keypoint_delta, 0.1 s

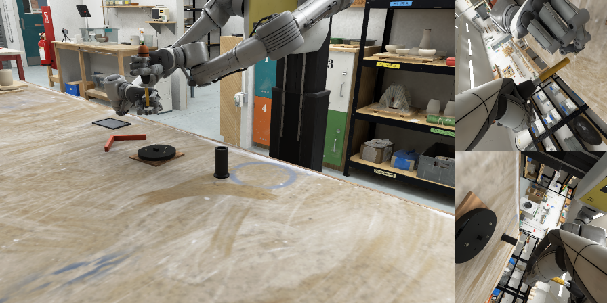R -254 302 1162, 20 21 -96, 98 -7 19, 0, tips 19 46 122, 20 57 123, 7 48 68, -11 46 61. L -272 162 1094, -35 7 -94, 94 -5 -35, 0, tips 22 -64 115, 22 -41 73, 6 -40 72, -10 -37 66. Base. Camera 457, 0 35 94, 100 -1 0

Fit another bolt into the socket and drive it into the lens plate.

R500500500t504507496i501496498m500500500r500500500 L501499500498501500498501500t502493495i500491488m500490491r499492494 B500500500
